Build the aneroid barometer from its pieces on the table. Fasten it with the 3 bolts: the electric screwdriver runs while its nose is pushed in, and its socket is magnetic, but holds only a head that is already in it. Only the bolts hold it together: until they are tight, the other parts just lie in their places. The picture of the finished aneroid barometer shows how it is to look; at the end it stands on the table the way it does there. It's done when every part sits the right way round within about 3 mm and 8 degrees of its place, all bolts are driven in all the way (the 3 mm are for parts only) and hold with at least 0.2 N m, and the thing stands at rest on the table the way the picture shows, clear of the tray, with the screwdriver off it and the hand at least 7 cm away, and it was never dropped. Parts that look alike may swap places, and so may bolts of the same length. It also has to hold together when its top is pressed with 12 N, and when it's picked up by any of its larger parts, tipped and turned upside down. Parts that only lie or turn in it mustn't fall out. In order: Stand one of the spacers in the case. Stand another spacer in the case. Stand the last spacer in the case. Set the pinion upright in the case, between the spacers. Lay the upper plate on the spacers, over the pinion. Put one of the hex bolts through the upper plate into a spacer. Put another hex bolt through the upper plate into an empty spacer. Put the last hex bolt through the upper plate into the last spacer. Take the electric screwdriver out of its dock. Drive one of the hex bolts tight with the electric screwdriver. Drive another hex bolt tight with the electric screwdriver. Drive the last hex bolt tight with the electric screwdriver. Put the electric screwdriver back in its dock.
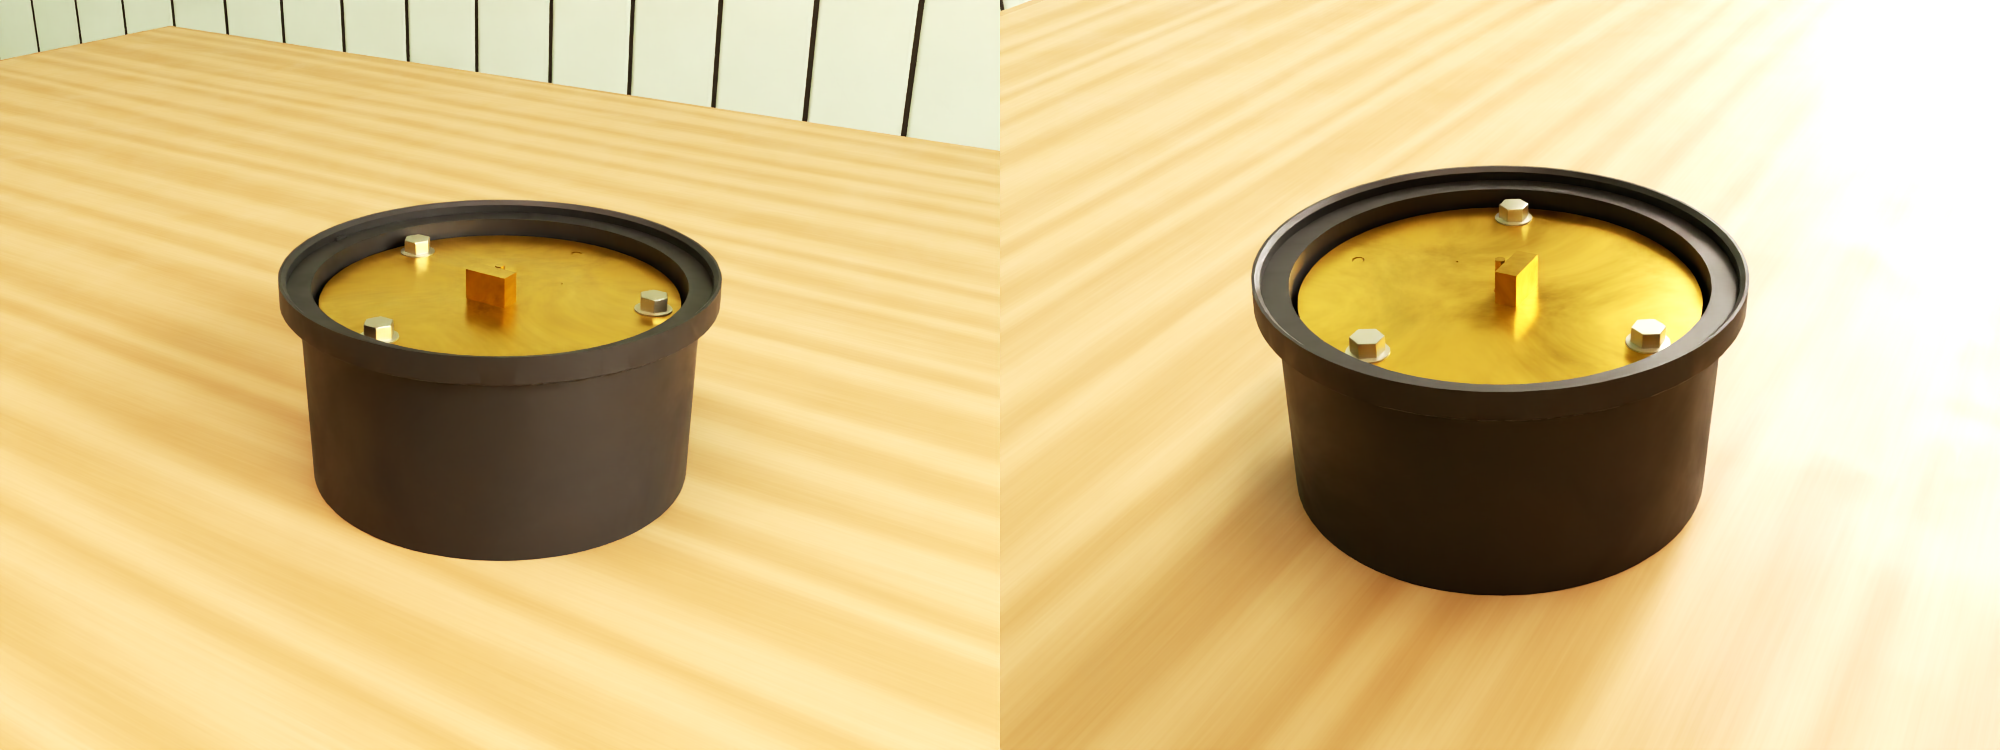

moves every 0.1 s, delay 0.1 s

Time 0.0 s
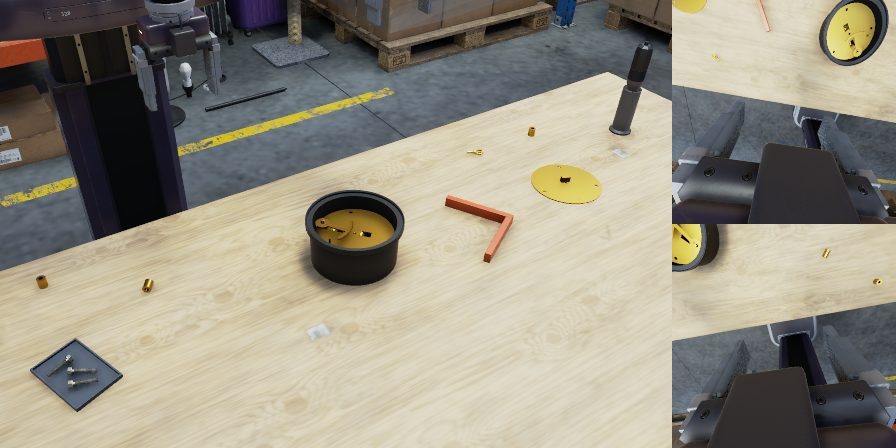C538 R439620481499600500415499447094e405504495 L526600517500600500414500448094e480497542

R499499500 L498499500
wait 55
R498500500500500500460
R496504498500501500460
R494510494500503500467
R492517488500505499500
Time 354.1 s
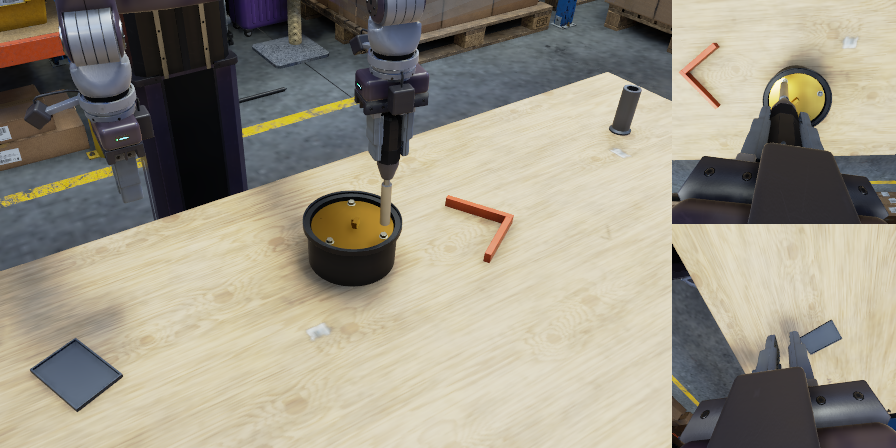C538 R426635437500600502547502412016e416515466 L519630459501600499405501469034e503522504

L499488500
hold
hold
L500498502
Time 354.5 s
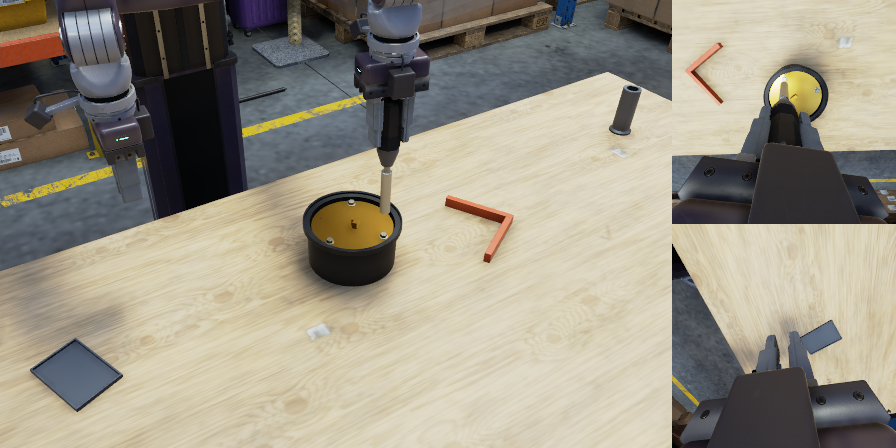C538 R426635437500600502547502412016e416515466 L518626459501600499405501469034e502518505

hold
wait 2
B500502500
B500510500
B500522499
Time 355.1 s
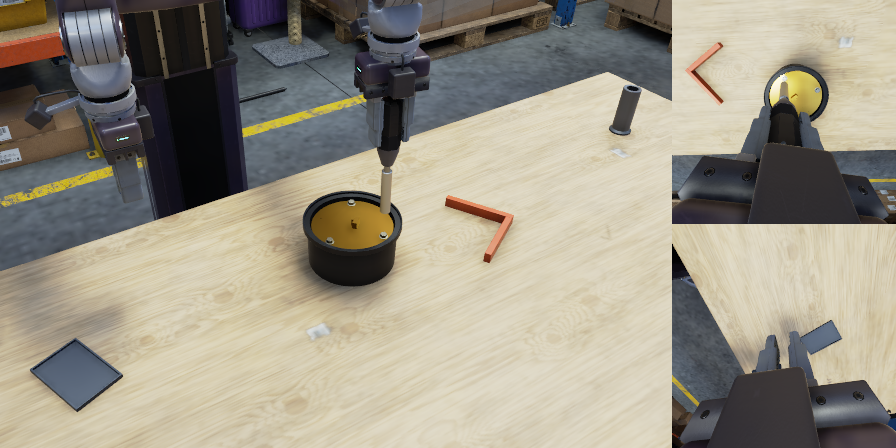C538 R426636438500600502547502412016e416515466 L519625459501600499405501469034e502518506

B499535499
B499547499
B499556499
B499562498
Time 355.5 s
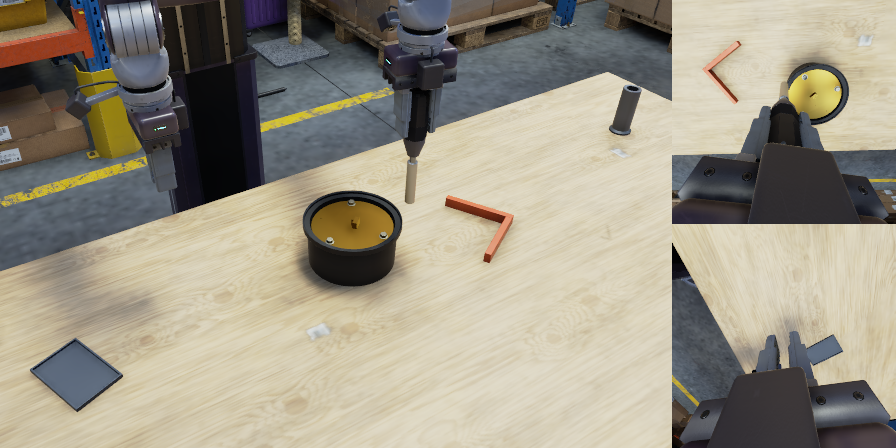C538 R439635446500600502547502412016e428515473 L532625467501600499405501470034e513518513

B498566498
B499568498
B499566499
B499562499
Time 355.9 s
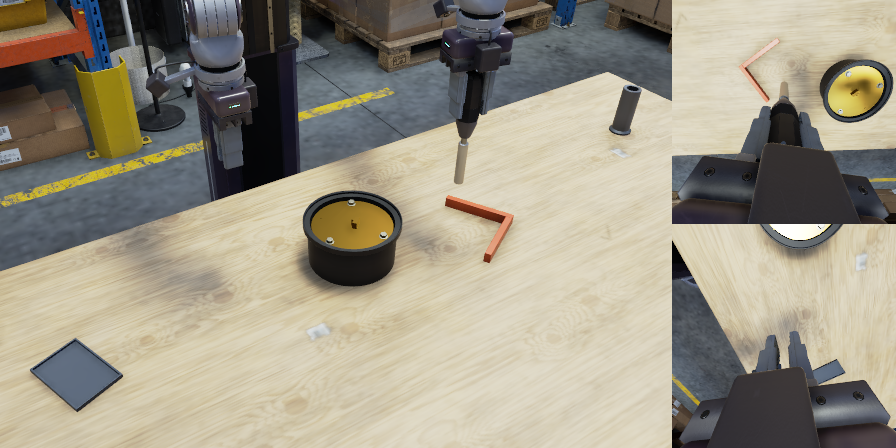C538 R462635461500600502546502411016e449515487 L554625481501600499405501470034e535518527

B499556499
B499547499
B499536499
B499524499
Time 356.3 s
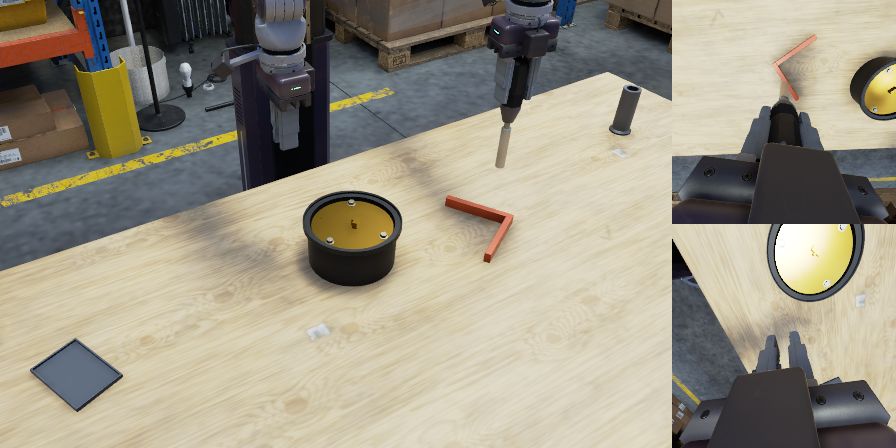C538 R481635473499600501546502411016e469515500 L573626493500600499404500470034e555518539

B500511500
hold
hold
hold
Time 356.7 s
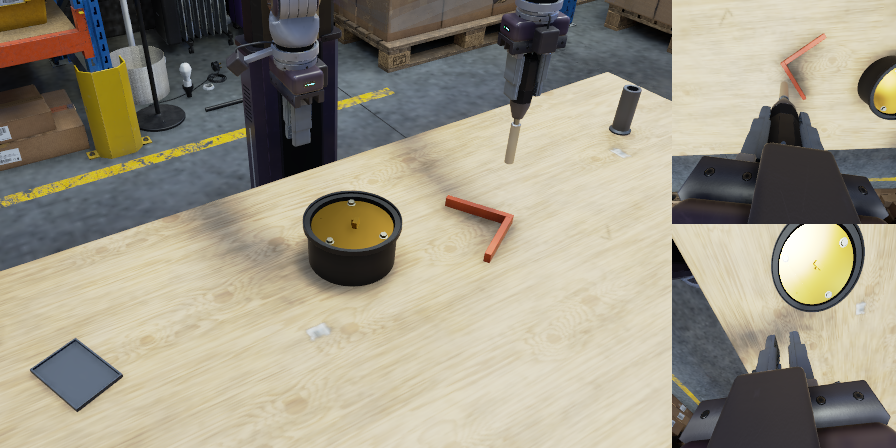C538 R483635475500600501546502411016e474515503 L576626495501600499404500470034e560518542

hold
hold
hold
hold
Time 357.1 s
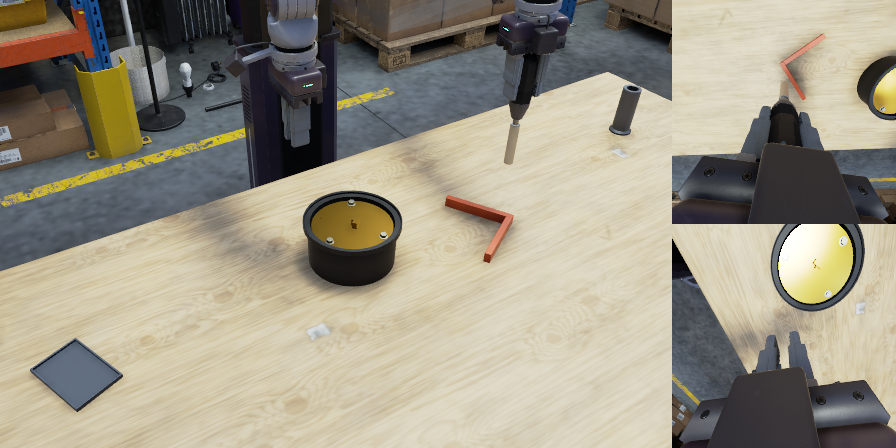C538 R483635475500600501546502411016e474515503 L576626495501600499404500470034e560518542

hold
hold
hold
hold
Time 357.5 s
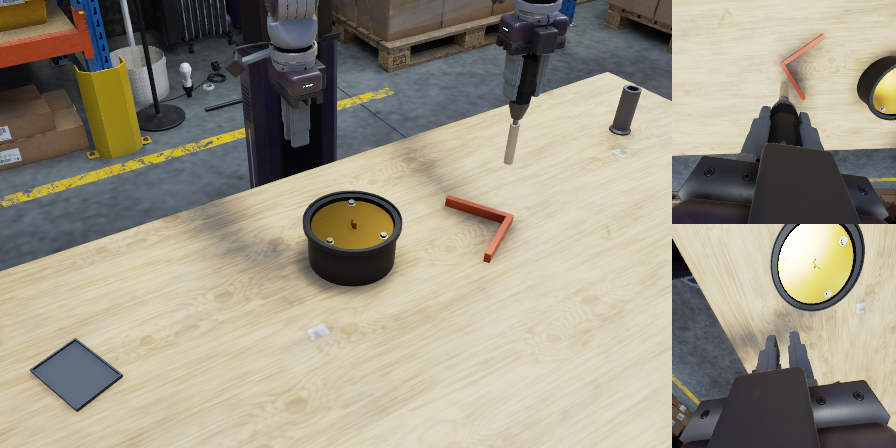C538 R483635475500600502546502411016e474515503 L576626495501600499404501470034e560518542

hold
hold
L502498503
L506498507
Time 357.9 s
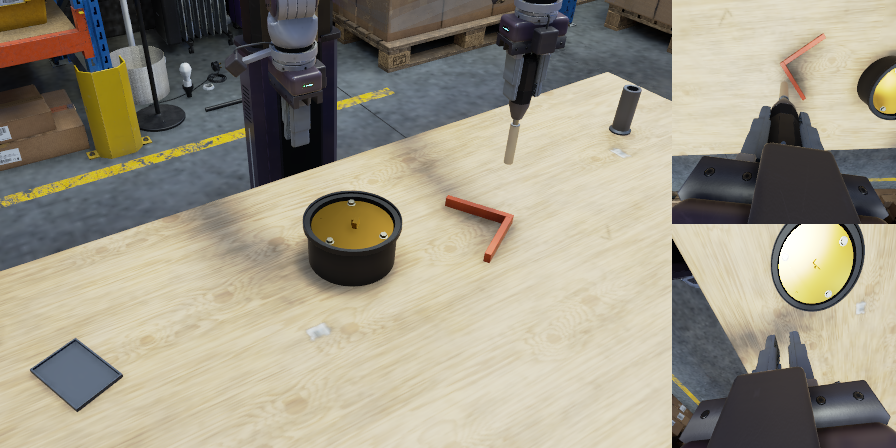C538 R483635475500600502546502411016e474515503 L576626495501600499404501470034e560518542

L512497513
L520497521
L528498529
L535497534
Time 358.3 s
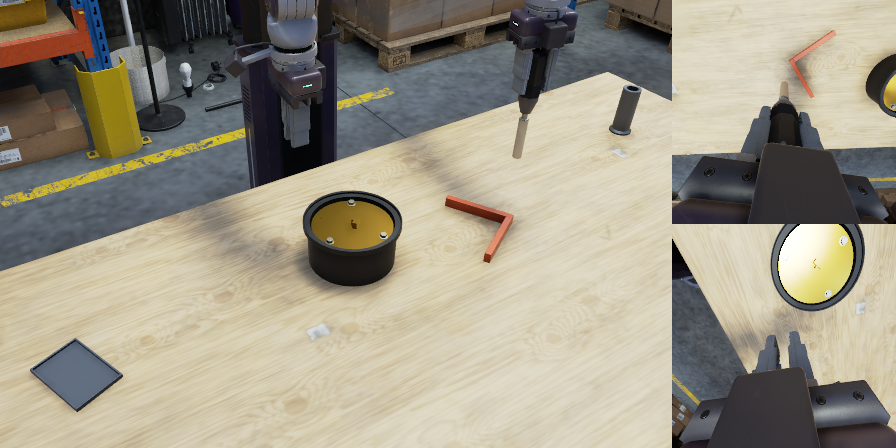C538 R483635475500600502546502411016e474515503 L582625501501600499404500471034e563516544

L537497537
L536496538
L535496538
L535496537
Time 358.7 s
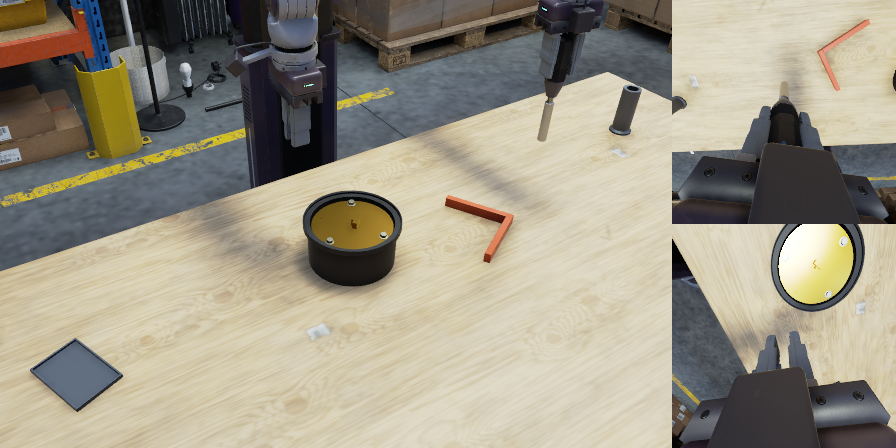C538 R483635475500600502546502411016e474515503 L597625516501600499404500471034e573512552

L535497536
L537498536
L537498537
L538497539
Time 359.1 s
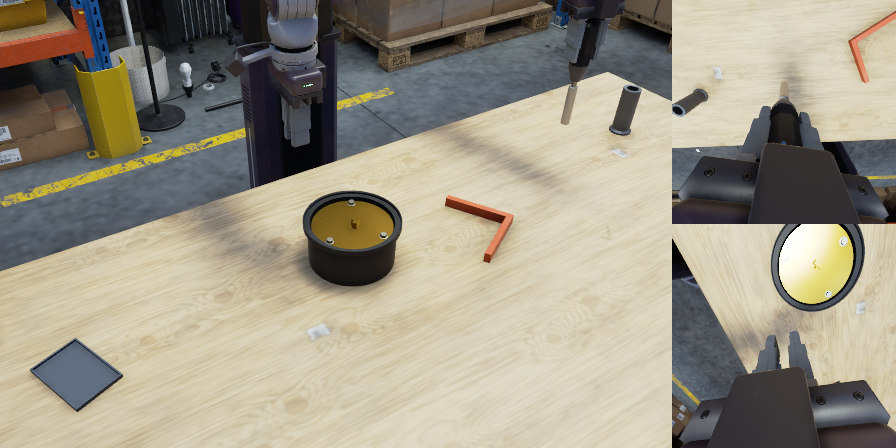C538 R483635475500600502546502411016e474515503 L613624531501600499404500471034e582511561

L539497539
L540498538
L540499538
L539500539
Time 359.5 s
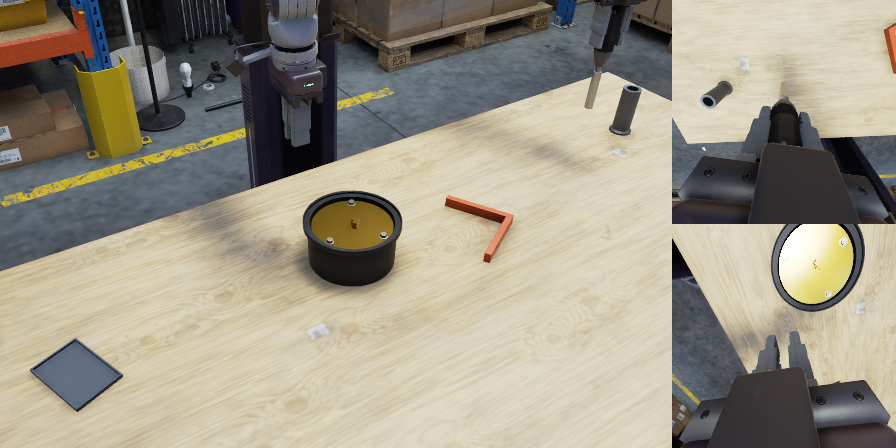C538 R483635475500600501546502411016e474515503 L629624546500600499404500471034e592512571

L538500539
L536498537
L536496535
L535496536
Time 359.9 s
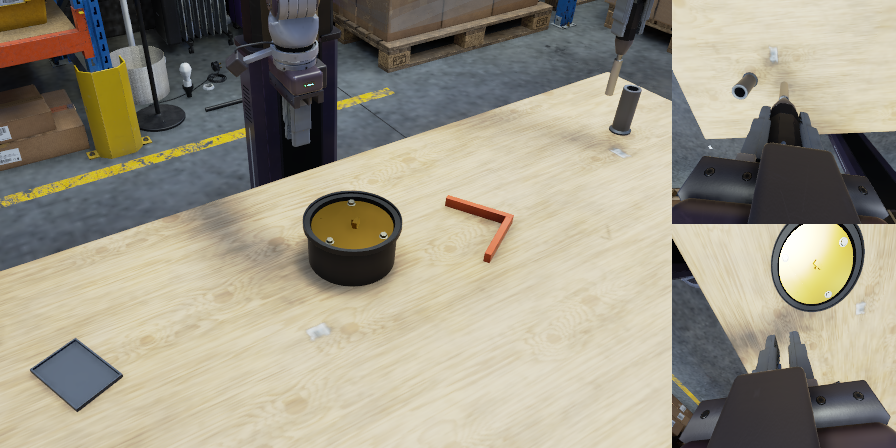C538 R484635475500600501546502411016e474515503 L645625562500600499404500471034e601515581

L534497536
L531498532
L526498525
L517498517
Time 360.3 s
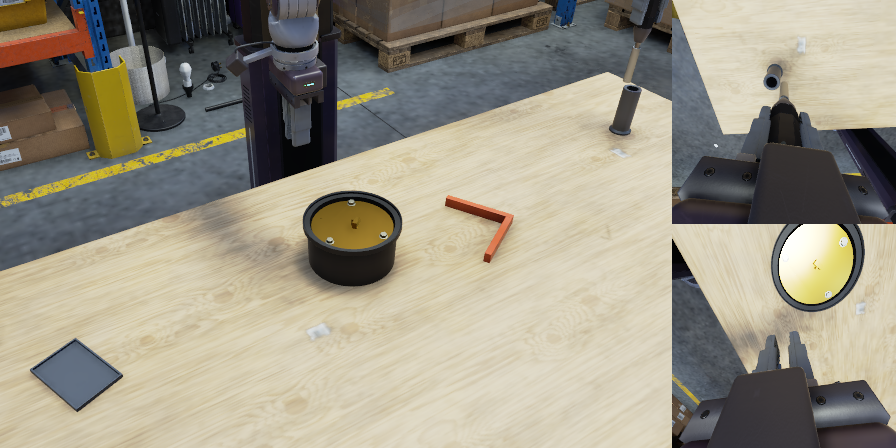C538 R484635475499600501546502411016e474515503 L658624576500600499404500470034e607520590

L509497509
L503498504
hold
hold
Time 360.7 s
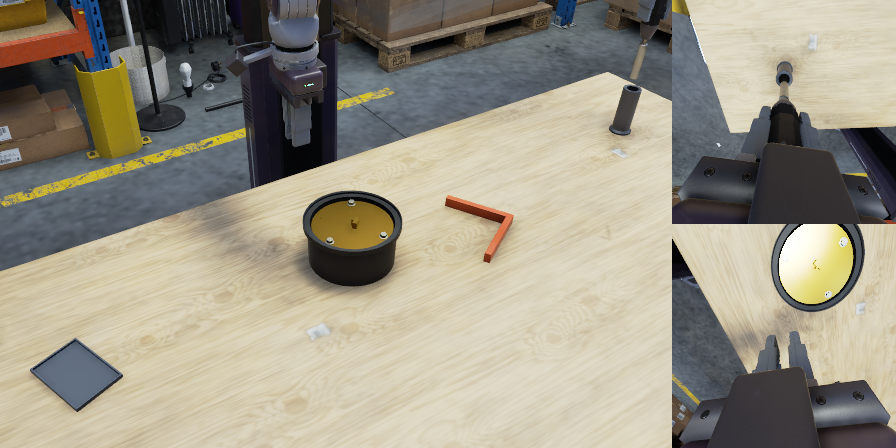C538 R484635475499600501546502411016e474515503 L663624579501600500404501470034e609523593

hold
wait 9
L498498500
L499501499
L500505497
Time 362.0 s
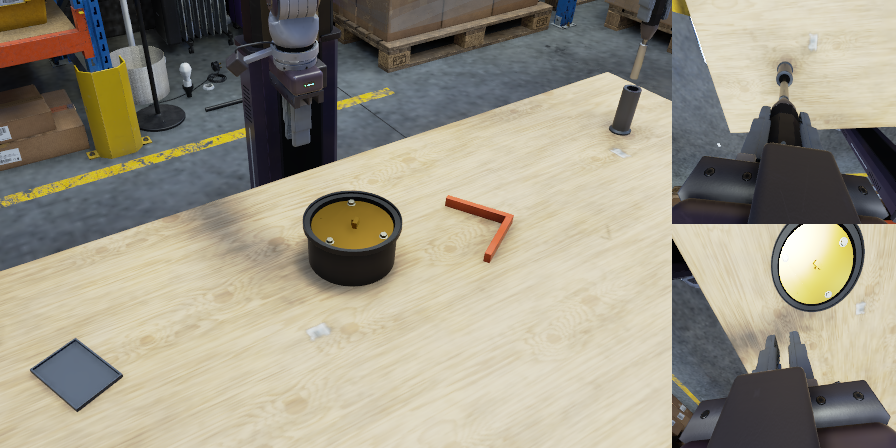C538 R484635475499600501546502411016e474515503 L663625579501600500404501470034e609523593

L500511496
L500517496
L500520498
L499522500
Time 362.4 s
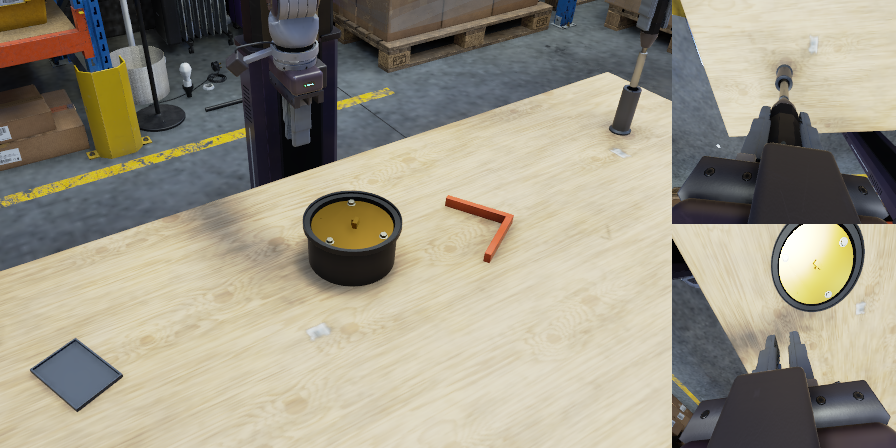C538 R484635475499600501546502411016e474515503 L663630578501600500404501470034e611528591

L498524501
L499526501
L499526501
L499526501
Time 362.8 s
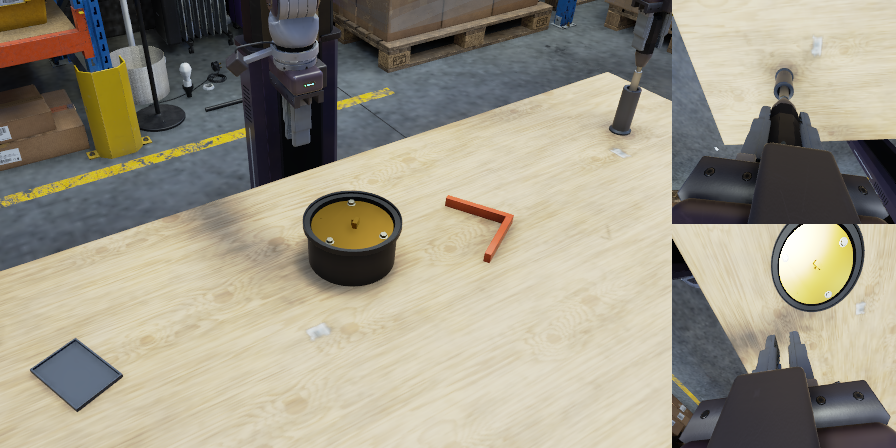C538 R484635475499600501546501411016e474515503 L663641578501600500404501470034e613537591

L499522501
L499516500
L499507500
hold
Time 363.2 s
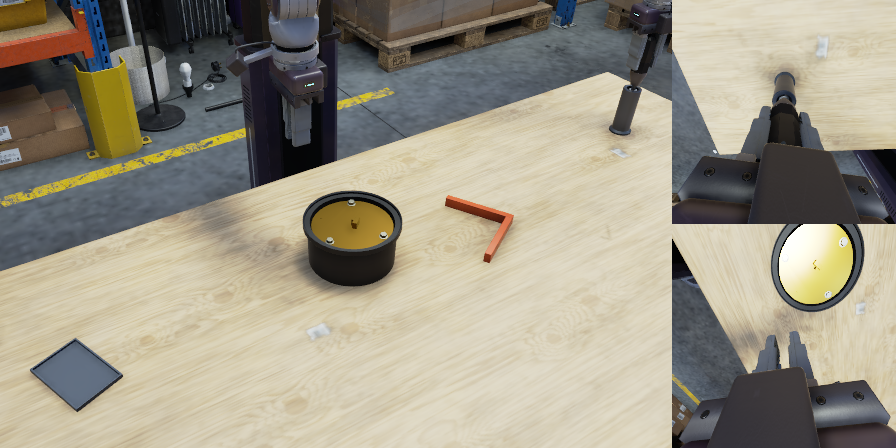C538 R484635475499600501546502411016e474515503 L664651578501600500404501470034e614546591

hold
hold
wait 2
L498499500
L498501501
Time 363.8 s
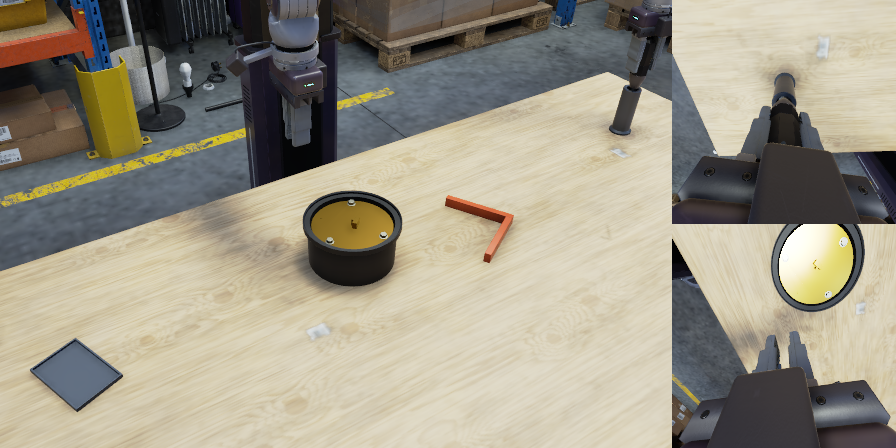C538 R484635475499600501546502411016e474515503 L664652578501600500404501470034e614546591

L498503501
L498503500
L497502499
L498501500
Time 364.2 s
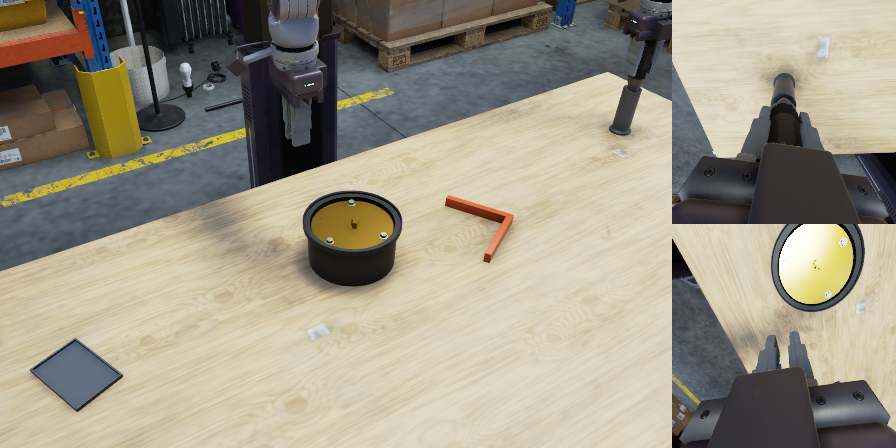C538 R484635475499600501546502411016e474515503 L663654578501600500404501470034e614548591

L498501500
L498501499
hold
L498501498
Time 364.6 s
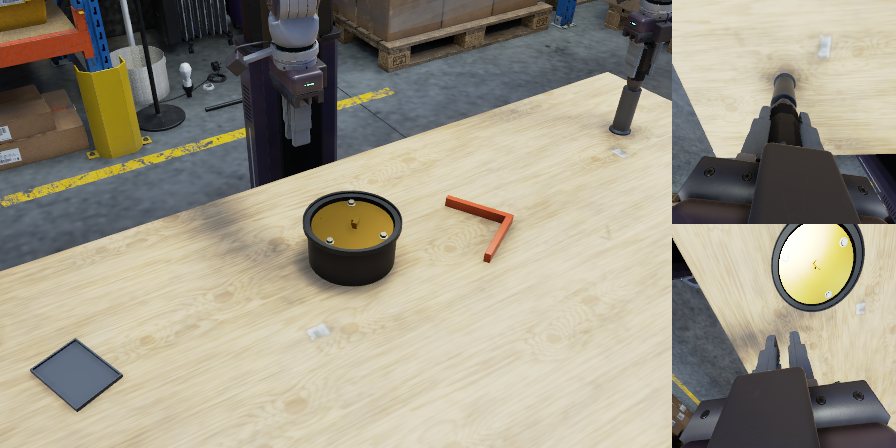C538 R484635475499600501546501411016e474515503 L663655578501600500404501470034e614549590

L498501499
L499498500500500500500
L498497499
hold
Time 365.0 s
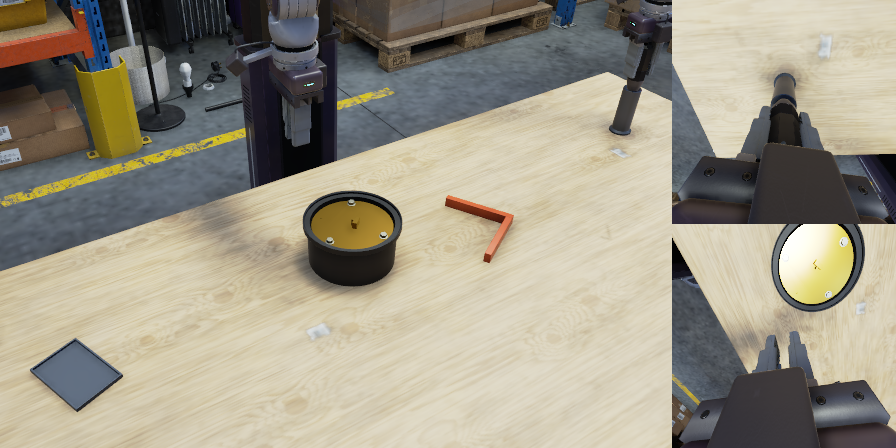C538 R484635475499600501546502411016e474515503 L663655578501600501405501470034e614549590

hold
hold
hold
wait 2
R498500500500500500530 L498498498499500500528
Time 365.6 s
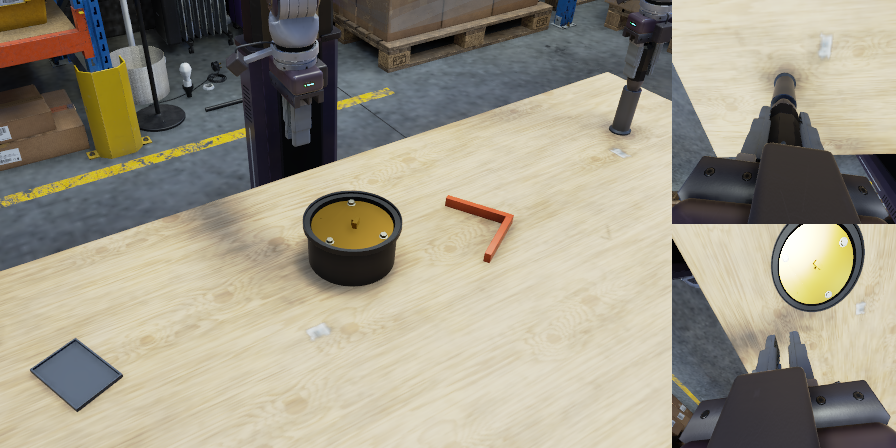C538 R484635475499600501546502411016e474515503 L663655578501600501405502470034e614549590

hold
hold
hold
hold
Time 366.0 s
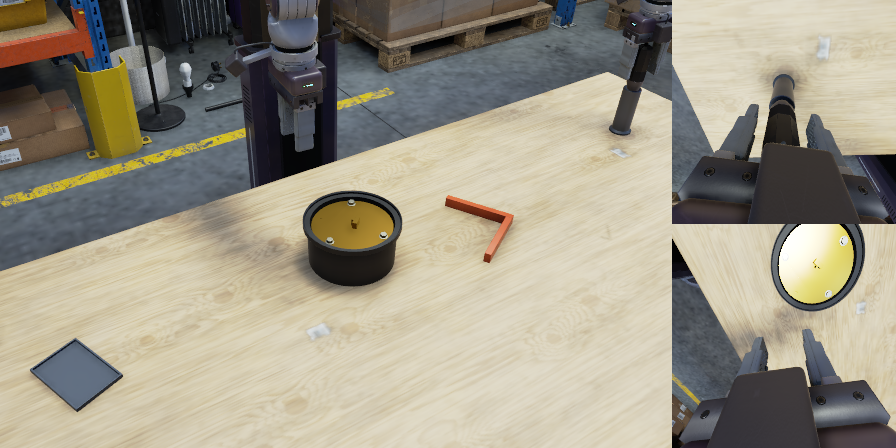C538 R483636475499600502546502411046e474515503 L663655577501600500405501470062e614549590

hold
R499499501
L498498501
L498492500
L499481500
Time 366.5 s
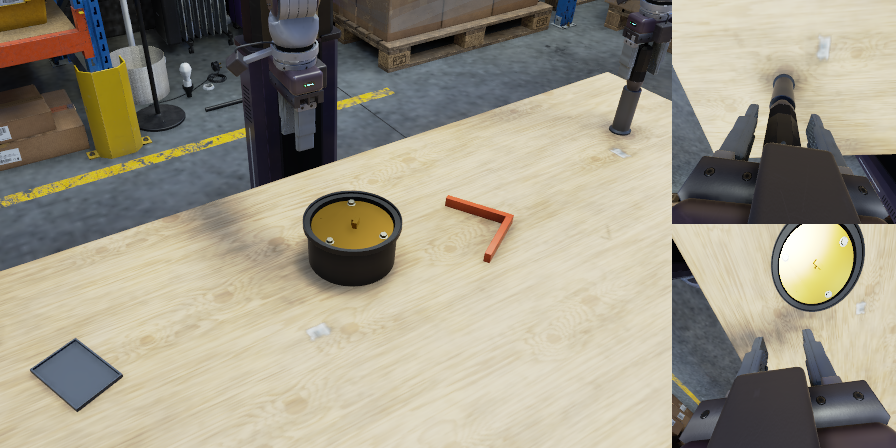C538 R484635475499600501546502411046e474515503 L663655577501600500405501470062e614549590

L500470499
L499464500
L498462500
L498461501
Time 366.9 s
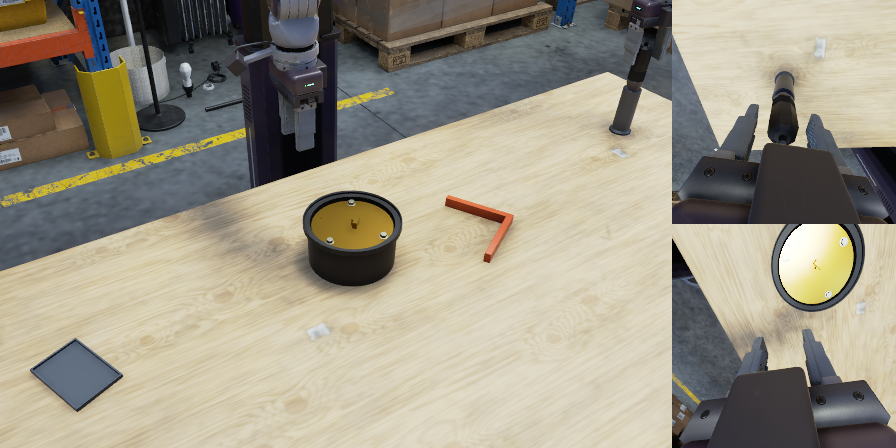C538 R484635475499600501546502411046e474515503 L663644577502600500405502470062e613540590

L499465501
L499472501500500501500
L499482501
L498491501
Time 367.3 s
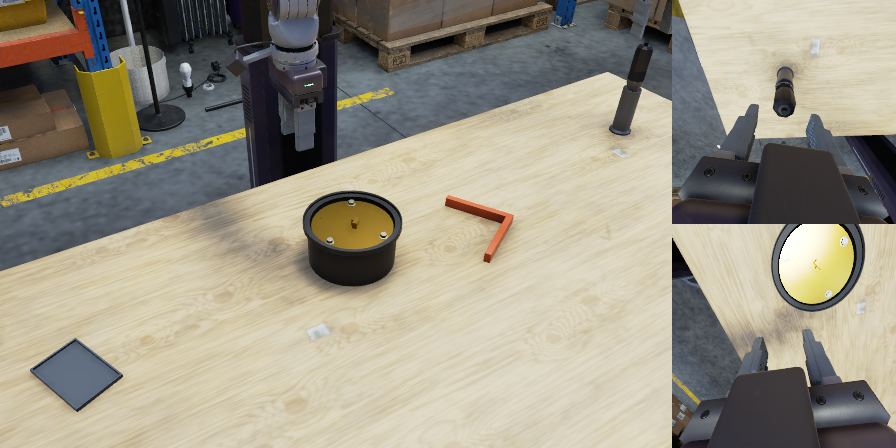C538 R483635475499600501546502411046e474515503 L663631577502600500405502470062e611529591

hold
hold
hold
hold
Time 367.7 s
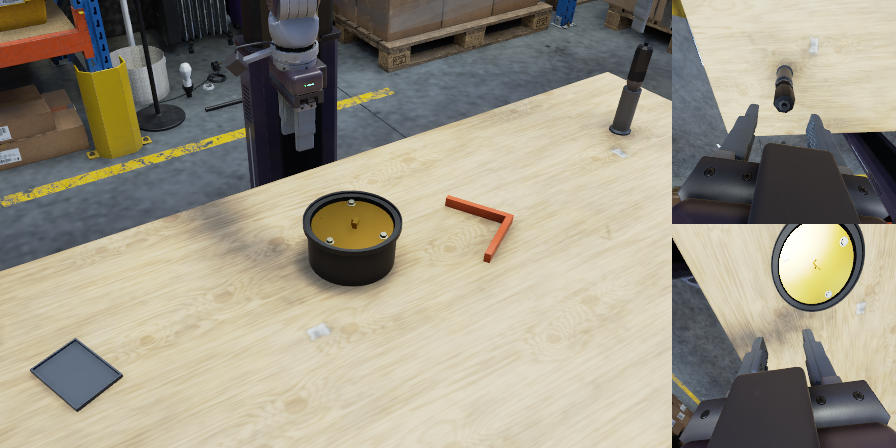C538 R483635475499600501546502411046e474515503 L663629577501600500405501470062e610528591

hold
hold
hold
hold
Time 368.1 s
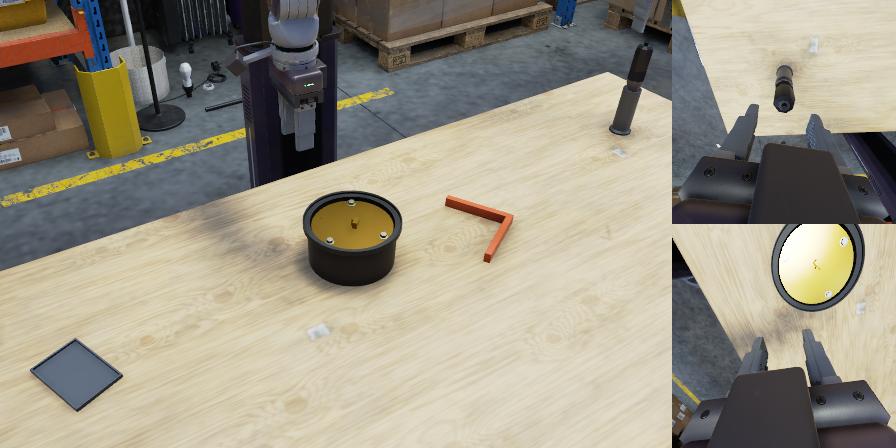C538 R483635475499600501546502411046e474515503 L663629577501600500405501470062e610528591

hold
hold
hold
hold
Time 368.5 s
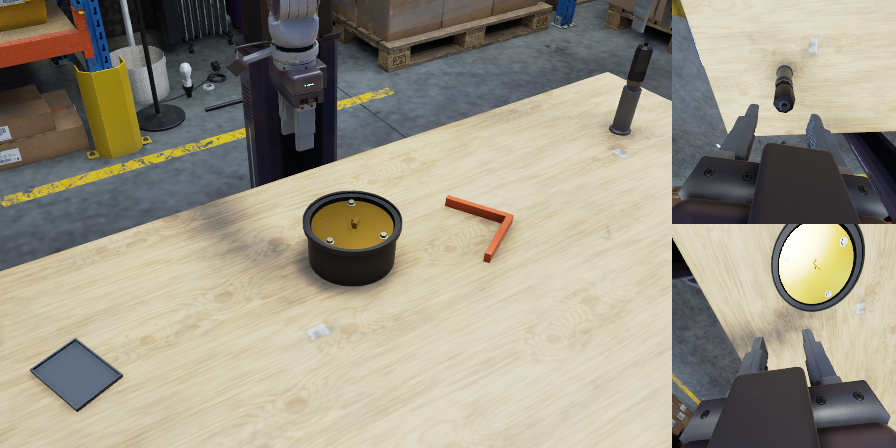C538 R483635475499600501546502411046e474515503 L663629577501600500405501470062e610528591

done
